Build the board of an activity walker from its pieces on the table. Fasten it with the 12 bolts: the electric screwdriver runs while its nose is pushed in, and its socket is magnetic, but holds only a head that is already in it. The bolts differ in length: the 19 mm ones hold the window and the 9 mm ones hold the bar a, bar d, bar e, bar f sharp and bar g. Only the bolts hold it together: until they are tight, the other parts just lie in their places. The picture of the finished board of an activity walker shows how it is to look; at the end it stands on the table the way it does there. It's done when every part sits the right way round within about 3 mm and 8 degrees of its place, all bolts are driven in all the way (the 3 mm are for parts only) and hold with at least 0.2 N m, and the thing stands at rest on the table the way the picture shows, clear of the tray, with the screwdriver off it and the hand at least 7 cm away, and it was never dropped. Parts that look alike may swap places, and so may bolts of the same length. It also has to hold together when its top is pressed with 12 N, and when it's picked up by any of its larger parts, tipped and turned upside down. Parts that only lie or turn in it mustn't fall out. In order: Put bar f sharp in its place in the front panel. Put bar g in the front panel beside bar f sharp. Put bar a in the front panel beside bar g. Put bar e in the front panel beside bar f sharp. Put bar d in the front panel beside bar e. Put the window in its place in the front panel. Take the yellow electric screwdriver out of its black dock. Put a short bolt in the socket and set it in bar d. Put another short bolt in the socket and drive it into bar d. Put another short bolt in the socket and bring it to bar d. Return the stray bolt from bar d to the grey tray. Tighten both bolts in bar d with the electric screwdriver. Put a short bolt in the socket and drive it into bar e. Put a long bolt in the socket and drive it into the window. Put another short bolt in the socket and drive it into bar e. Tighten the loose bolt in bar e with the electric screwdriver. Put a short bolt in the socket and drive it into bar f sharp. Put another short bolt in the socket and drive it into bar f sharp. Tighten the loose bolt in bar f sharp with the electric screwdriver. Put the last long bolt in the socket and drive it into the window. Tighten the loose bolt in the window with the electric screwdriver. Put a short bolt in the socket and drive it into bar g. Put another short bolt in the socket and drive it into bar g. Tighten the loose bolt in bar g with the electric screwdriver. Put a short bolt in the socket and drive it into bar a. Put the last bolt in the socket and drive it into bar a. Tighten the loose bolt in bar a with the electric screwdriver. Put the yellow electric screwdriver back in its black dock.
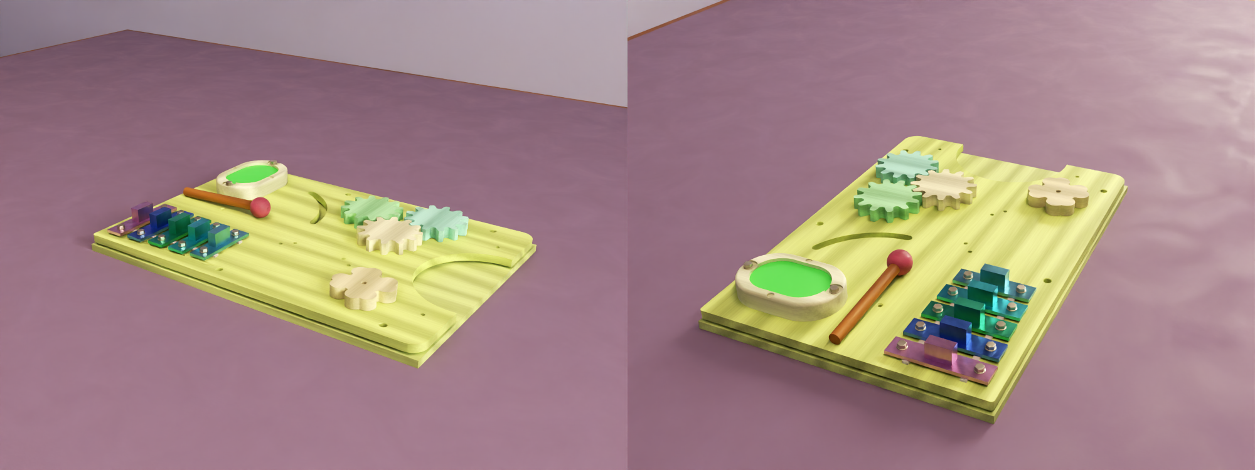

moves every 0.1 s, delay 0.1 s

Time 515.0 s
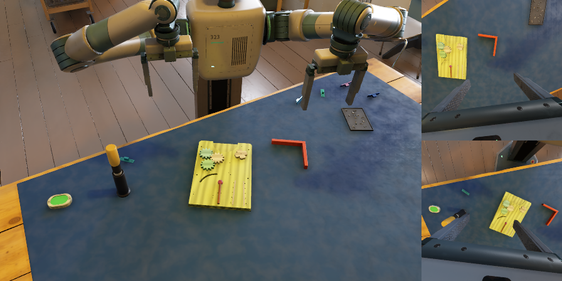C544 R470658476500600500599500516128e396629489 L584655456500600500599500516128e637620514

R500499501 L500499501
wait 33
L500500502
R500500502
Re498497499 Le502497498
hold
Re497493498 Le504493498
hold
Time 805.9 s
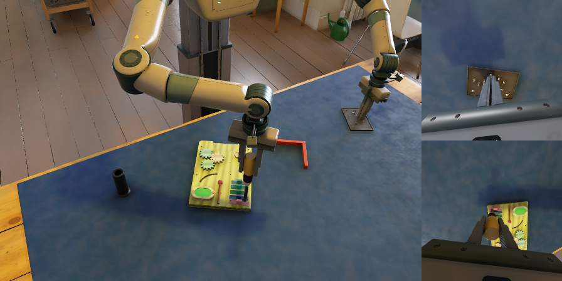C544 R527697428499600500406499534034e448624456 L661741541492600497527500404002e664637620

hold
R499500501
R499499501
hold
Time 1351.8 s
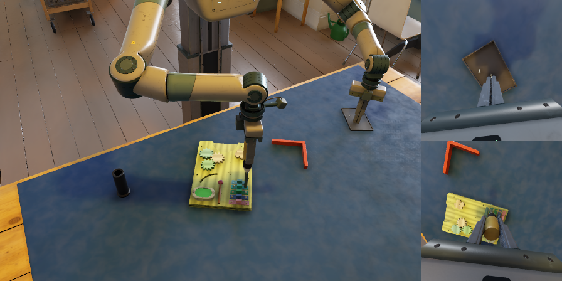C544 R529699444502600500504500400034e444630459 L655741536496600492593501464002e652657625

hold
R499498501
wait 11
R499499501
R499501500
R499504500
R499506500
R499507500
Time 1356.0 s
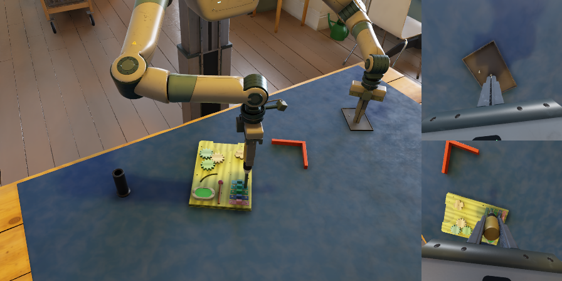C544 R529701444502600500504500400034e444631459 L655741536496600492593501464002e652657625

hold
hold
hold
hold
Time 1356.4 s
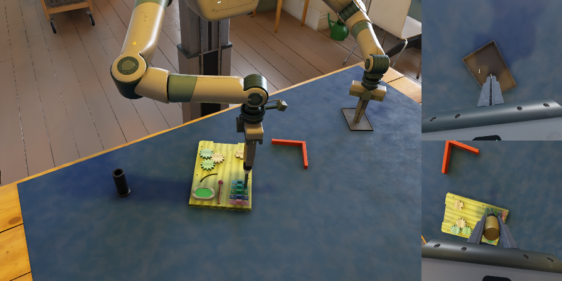C544 R529701444501600500504500400034e444631459 L655741536496600492593501464002e652657625

hold
hold
hold
R498505500
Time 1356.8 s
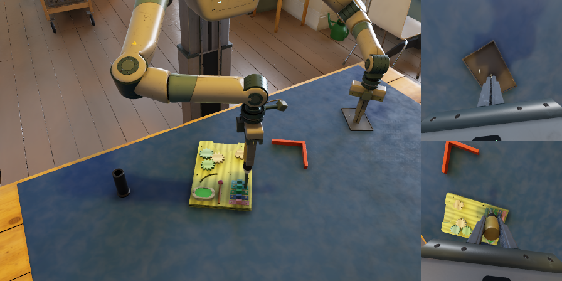C544 R529701444502600500504500400034e444631459 L655741536496600492593501464002e652657625

hold
hold
hold
hold
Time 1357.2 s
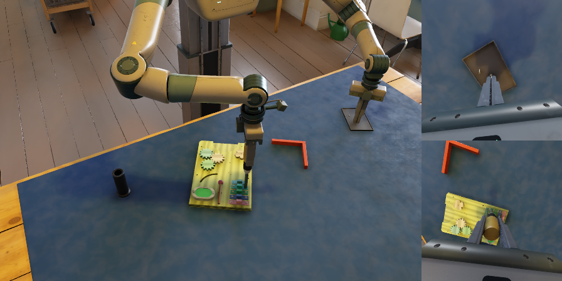C544 R529701444502600500504500400034e444631459 L655741536496600492593501464002e652657625

hold
hold
hold
hold
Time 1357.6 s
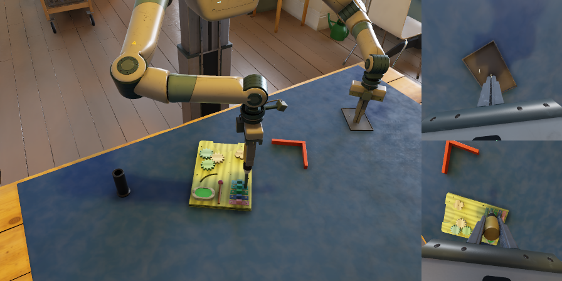C544 R529701444502600500504500400034e444631459 L655741536496600492593501464002e652657625

Re500511505
hold
hold
hold
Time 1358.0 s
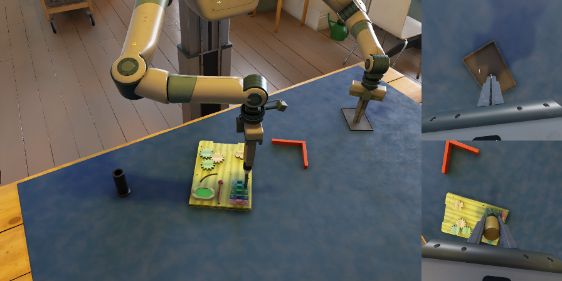C544 R529701444502600500504500400034e444632460 L655741536496600492593501464002e652657625

hold
hold
hold
hold
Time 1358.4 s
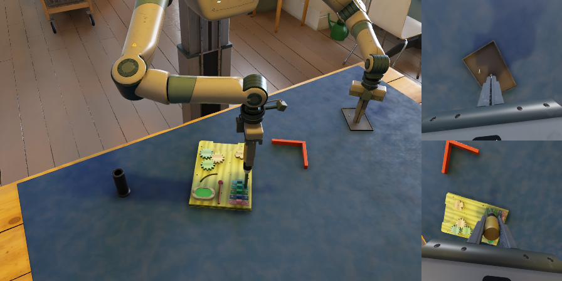C544 R529701444502600500504500400034e444633460 L655741536496600492593501464002e652657625

hold
hold
R498502499501500499500
R496499498502500498500
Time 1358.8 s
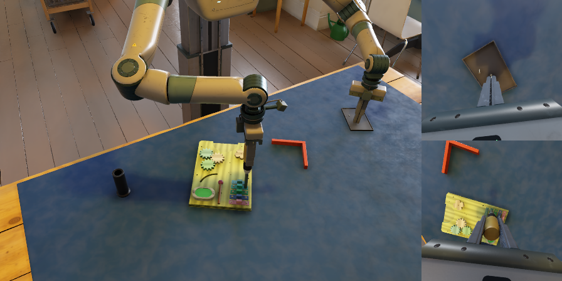C544 R529701444502600500504500400034e444633460 L655741536496600492593501464002e652657625

R495498495505500496500
R493498492507500495500
R491500490509500493500
R489500488510500492500
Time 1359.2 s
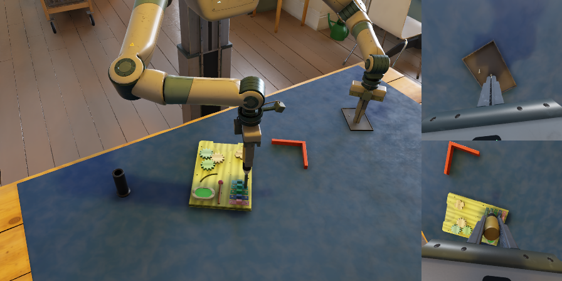C544 R528701442505600505504505400034e442632460 L655741536496600492593501464002e652657625

R489502487510500491500
R489504487511500491500
R489505487511500492500
R489505487512500492500
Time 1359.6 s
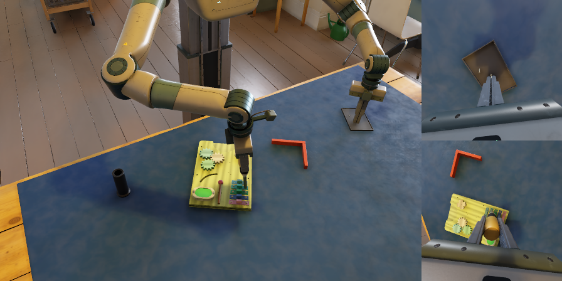C544 R525701438514598517505516401034e437632461 L655741536496600492593501464002e652657625

R490506487512500492500
R490506487511500492500
R491507488510500493500
R492506490508500494500
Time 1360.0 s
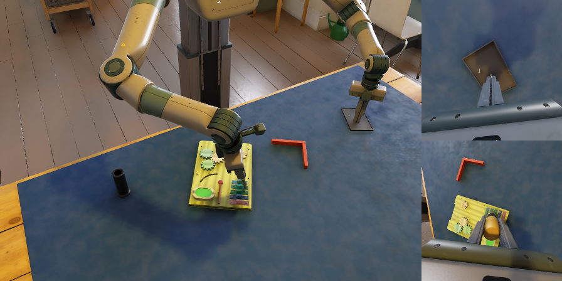C544 R522703433523593530507529405034e436634462 L655741536496600492593501464002e652657625

R494503493506500496500
R496499496503500497500
R497494499
R498489500
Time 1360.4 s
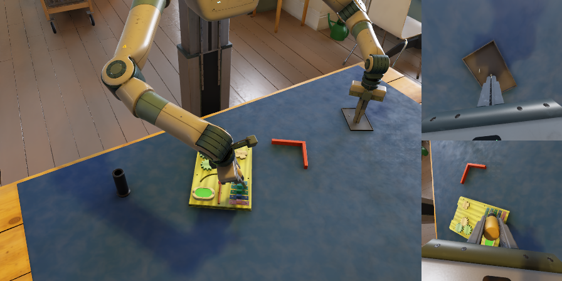C544 R520704430528588538510537407034e437635462 L655741536496600492593501464002e652657625

R499485501500500500500
R498482503498500501500
R497479511493500505500
R496477520486500510500
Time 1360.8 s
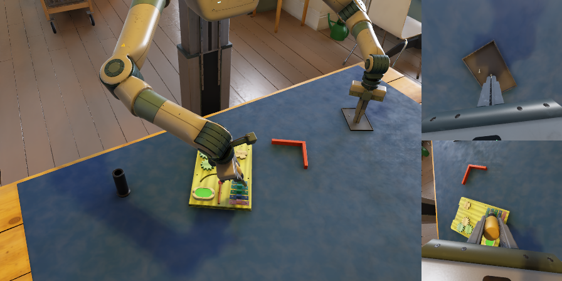C544 R519701430528588537510536407034e436633462 L655741536496600492593501464002e652657625

R497481530479500515500
R497486535475500518500
R499494535476500517500
R499499529480500514500
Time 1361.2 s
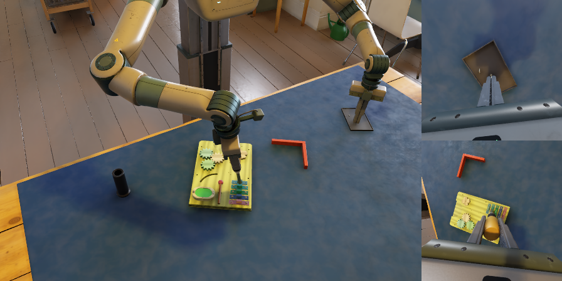C544 R518695438515597518505517402034e431629462 L655741536496600492593501464002e652657625

R500503518488500509500
R499505509494500504500
R500505504
R499504502
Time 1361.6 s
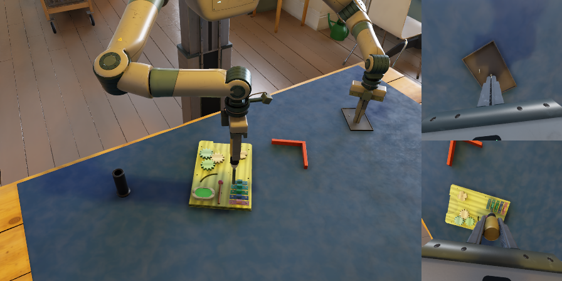C544 R518696445502600500504500400034e433629461 L655741536496600492593501464002e652657625

R500502501
R500501501
R500501501
hold
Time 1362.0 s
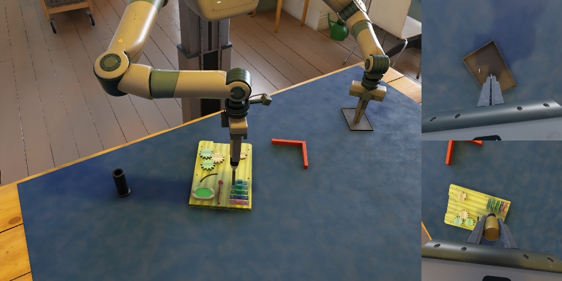C544 R518697445502600500504500400034e433629461 L655741536496600492593501464002e652657625

R499500500
R500500501
hold
R500499501
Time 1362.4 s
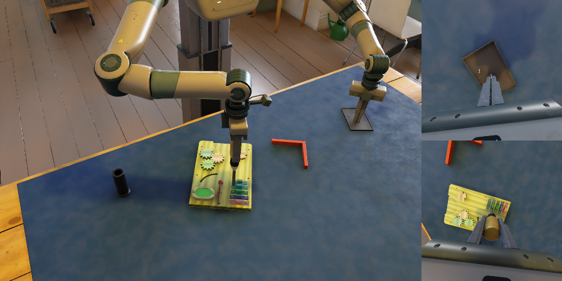C544 R519698445502600500504500400034e433630461 L655741536496600492593501464002e652657625

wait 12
R499499501
R499500501
R499501500
R499501500
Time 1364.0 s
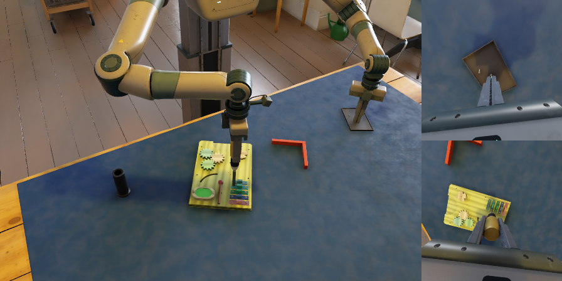C544 R519698445502600500504500400034e433630461 L655741536496600492593501464002e652657625

R499501501
hold
hold
hold
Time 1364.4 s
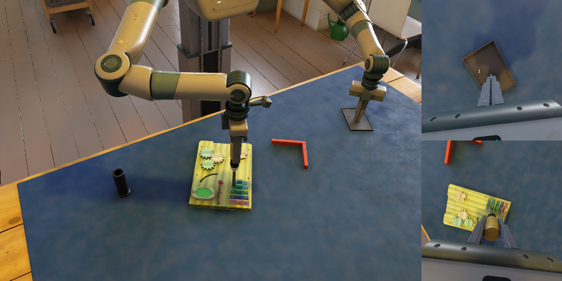C544 R519699445502600500504500400034e433630461 L655741536496600492593501464002e652657625

R499499501
hold
hold
R499499500
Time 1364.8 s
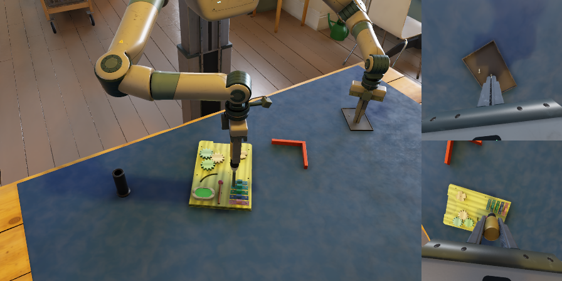C544 R519699445502600500504500400034e433630461 L655741536496600492593501464002e652657625

hold
hold
R499500501
hold
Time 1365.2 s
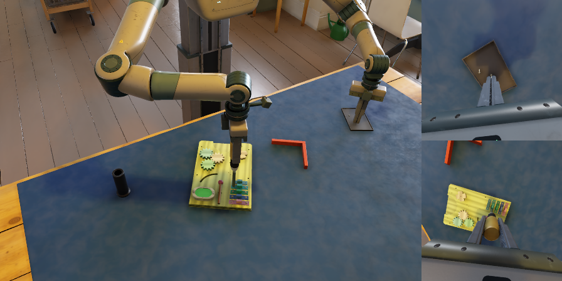C544 R519699445502600500504500400034e433630461 L655741536496600492593501464002e652657625

hold
R499498501
hold
hold
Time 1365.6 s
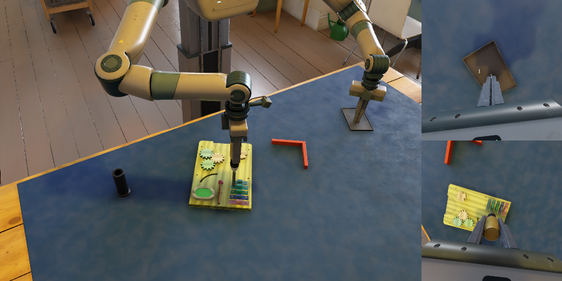C544 R519699445502600500504500400034e433630461 L655741536496600492593501464002e652657625

hold
hold
hold
hold
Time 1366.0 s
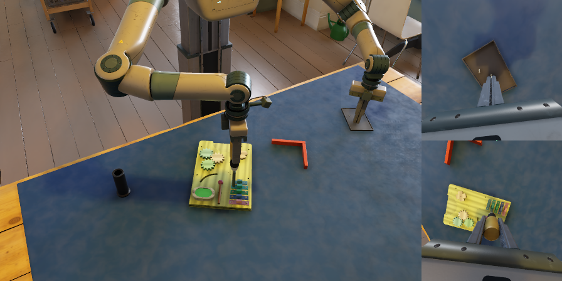C544 R519699445502600500504500400034e433630462 L655741536496600492593501464002e652657625

hold
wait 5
R500499501
R500501501
R500504501
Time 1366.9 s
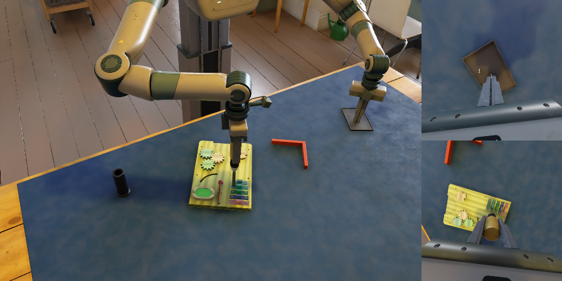C544 R519699445502600500504500400034e433630461 L655741536496600492593501464002e652657625

R500506501
R499507500
R499505500
hold
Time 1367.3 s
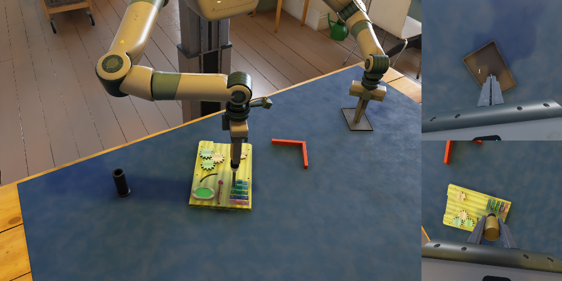C544 R519700445502600500504500400034e434631461 L655741536496600492593501464002e652657625

R499503501499500500500
R499503501
R499504501
hold
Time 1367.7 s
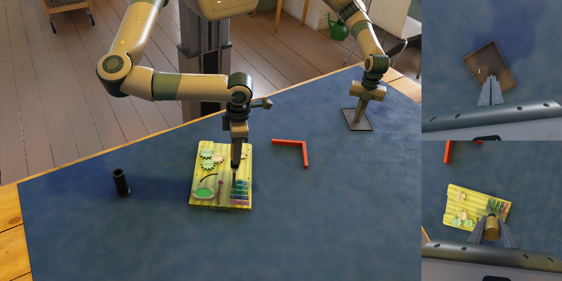C544 R519700445501600500505500400034e434631461 L655741536496600492593501464002e652657625

R498504500
R499504500
R498504501
R498504501
